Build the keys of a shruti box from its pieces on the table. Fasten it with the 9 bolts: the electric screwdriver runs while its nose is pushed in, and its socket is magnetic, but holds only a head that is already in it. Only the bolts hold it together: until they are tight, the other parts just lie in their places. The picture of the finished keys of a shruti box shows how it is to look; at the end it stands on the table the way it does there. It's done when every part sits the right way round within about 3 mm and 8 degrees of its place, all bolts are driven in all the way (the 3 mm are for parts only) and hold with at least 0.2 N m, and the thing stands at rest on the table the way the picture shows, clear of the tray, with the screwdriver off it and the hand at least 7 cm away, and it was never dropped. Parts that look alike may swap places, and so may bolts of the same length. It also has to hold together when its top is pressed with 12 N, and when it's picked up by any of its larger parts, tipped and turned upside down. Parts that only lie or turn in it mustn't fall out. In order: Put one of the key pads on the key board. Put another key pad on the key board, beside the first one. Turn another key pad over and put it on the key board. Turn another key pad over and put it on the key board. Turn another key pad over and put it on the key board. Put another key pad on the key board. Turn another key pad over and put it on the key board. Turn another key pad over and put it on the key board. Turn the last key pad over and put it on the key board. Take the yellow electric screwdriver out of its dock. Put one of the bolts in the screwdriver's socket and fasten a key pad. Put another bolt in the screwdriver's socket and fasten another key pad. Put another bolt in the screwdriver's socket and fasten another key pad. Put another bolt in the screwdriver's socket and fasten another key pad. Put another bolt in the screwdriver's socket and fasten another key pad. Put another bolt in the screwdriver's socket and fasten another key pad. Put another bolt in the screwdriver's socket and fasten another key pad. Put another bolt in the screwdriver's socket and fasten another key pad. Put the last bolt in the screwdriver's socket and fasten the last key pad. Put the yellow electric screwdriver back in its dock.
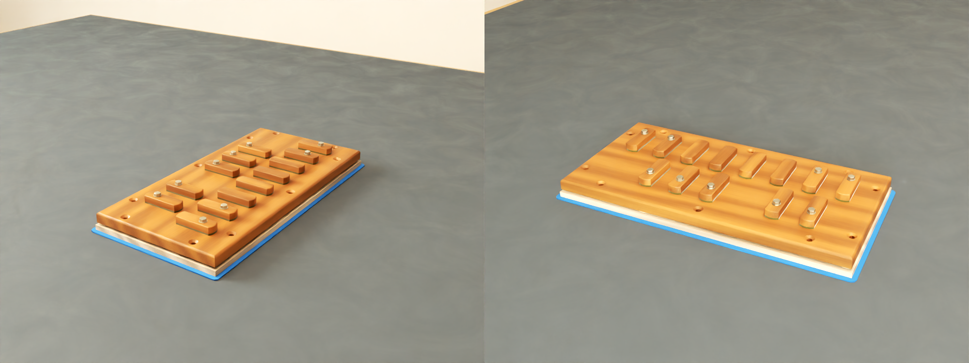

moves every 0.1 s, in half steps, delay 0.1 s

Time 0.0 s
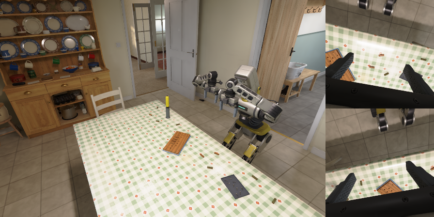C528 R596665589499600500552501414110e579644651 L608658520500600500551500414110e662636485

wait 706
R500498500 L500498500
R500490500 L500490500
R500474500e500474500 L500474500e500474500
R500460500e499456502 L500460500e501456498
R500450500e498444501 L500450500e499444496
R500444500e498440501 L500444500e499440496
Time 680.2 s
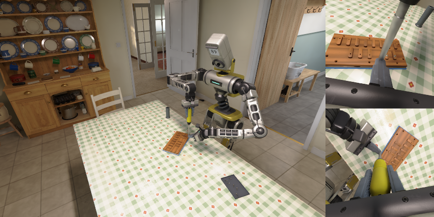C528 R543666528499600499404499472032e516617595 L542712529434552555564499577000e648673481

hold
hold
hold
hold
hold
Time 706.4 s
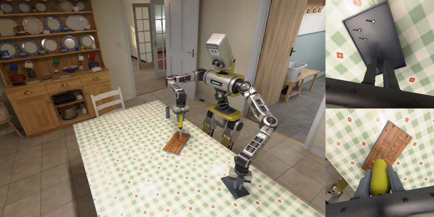C528 R527678531500600500404500472032e513623601 L599727421500600500595500469015e650649466

hold
hold
hold
hold
hold
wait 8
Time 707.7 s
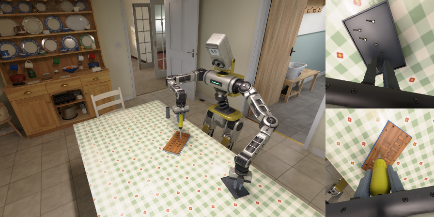C528 R527678531500600500404500472032e513623601 L599727421500600500595500469015e650649466

hold
hold
hold
hold
hold
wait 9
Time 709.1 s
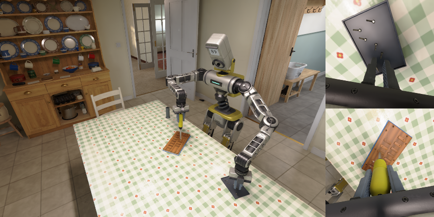C528 R527678531500600500404500472032e513623601 L599727421500600500595500469015e650649466

hold
L500500500500500500494
R502502501 L500506500
R502510499 L502516501
R502512499 L504520501
R502506501 L502514501
L500508500
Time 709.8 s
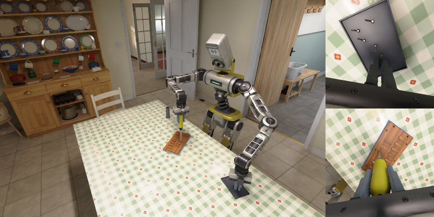C528 R528680531500600500404500472032e513624601 L599730421500600500595500469008e649650466

R502498501 L500506500
L500506500
L500504500
L500504500
hold
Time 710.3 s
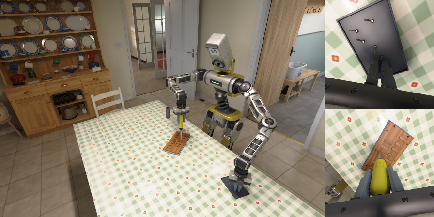C528 R528680531500600500404500472032e513625601 L599731421500600500595500469008e648651466

R502500501 L500504500
L498504499
R500500500 L500504500
R500502500 L500504500
hold
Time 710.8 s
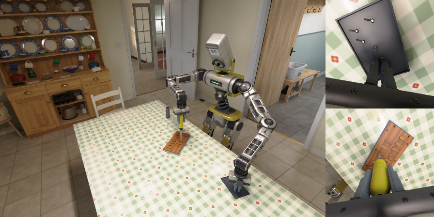C528 R528680531500600500404500472032e513625601 L599732421500600500595500469008e648651467

R502504501 L500502500
hold
R500500500
L500502500500500500492
hold
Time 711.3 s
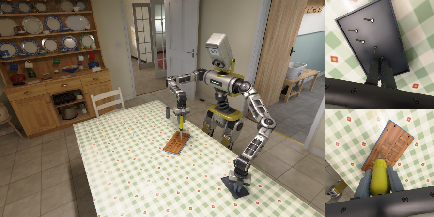C528 R528681531500600500404500472032e513625601 L599733421500600500595500469008e647651467

hold
hold
hold
hold
hold
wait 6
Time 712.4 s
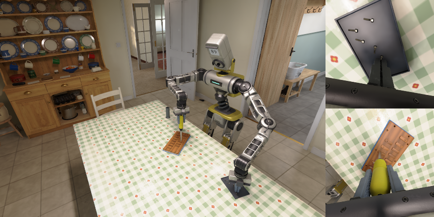C528 R528681531500600500404500472032e513625601 L599733421500600500595500469001e647651467

hold
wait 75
R500502500 L499490502
R500506500 L499474504
R499506502 L490466522506492508500
R499506502 L473470553515484515500
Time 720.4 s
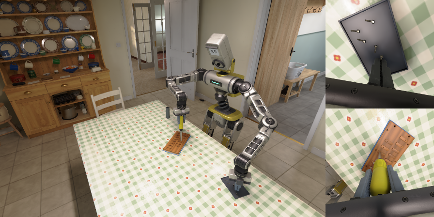C528 R528682531500600500404500472032e513626601 L598729422500600501595500469001e649650466

R500510500 L459480578521476521500
R500514500 L451486592524472524500
R502514501 L447492597528470525500
R501514502 L443494598533470524500
R499514502 L445494599533470522500
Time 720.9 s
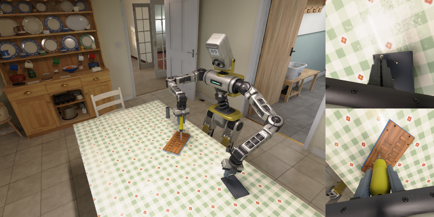C528 R528683531500600500404500472032e513626601 L586725444478596519597523495001e658648467

L445492599534470520500
R500514500 L447492599536472521500
L446490601538474519500
L446488601539474517500
R500514500 L445484599539476515500
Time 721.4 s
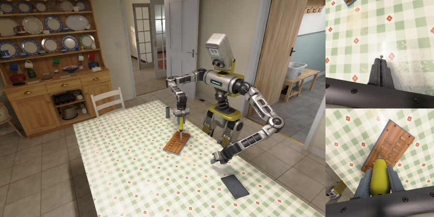C528 R528684531500600500404500472032e513626601 L572722471454580539588536531001e662652470

L449482600541478516500e498526514
L453482599542480514500
R500512500 L453482599542482512500
L449482600544482513500
L447484599544484513500
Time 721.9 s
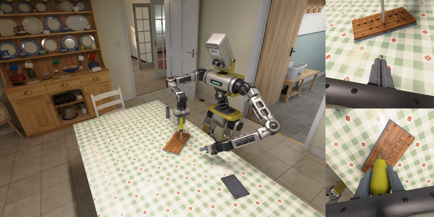C528 R528684531500600500404500471032e513626601 L558717498436555554575528560001e661660474

R500512500 L447486599545486511500
L447486597545488511500
R500512500498500499500 L448486595545490509500
L457488579540492507500
R500512500 L470490556527496506500
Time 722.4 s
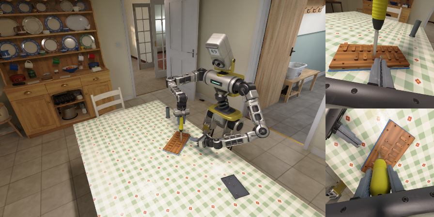C528 R528684531500600500404500471032e513626601 L544713525426523563565505576001e655677487

L483494531513498504500
R501512498 L495498511506500502500
hold
hold
R500514500
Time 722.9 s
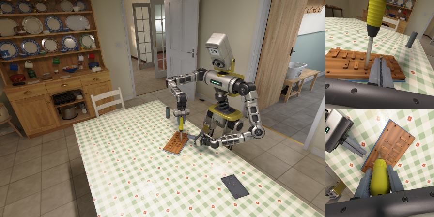C528 R528684531499600500404500471032e514626601 L541712530424515564564499577001e652682494

hold
hold
hold
hold
hold
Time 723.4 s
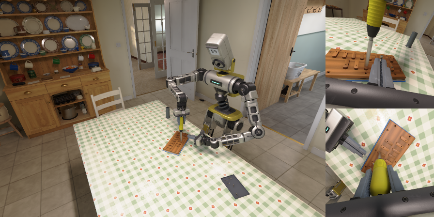C528 R528684531499600500404500471032e514627601 L541712530424515564564500577001e652682494

hold
R500514500
hold
hold
hold
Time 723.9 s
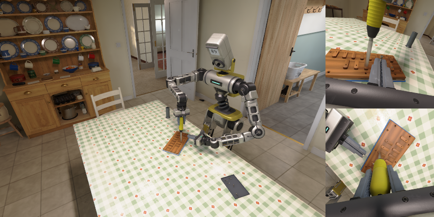C528 R528685531499600500404500471032e514627601 L541712530424515564564500577001e652682494

hold
R501512498
hold
hold
hold
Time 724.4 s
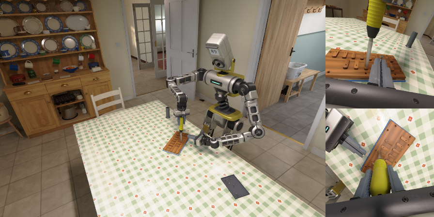C528 R528685531499600500404499470032e514627601 L541712530424515564564500577001e652682494

hold
hold
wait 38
R500506500
R500494500
R499480498
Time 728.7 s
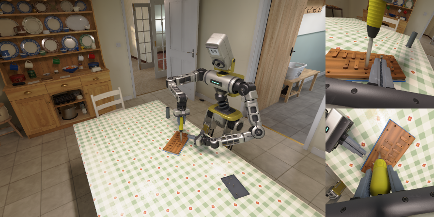C528 R528684531499600500404500471032e514627601 L541712530424515564564499577001e652682494

R499470498
R509448498
R521434500
R536424498
R552418498
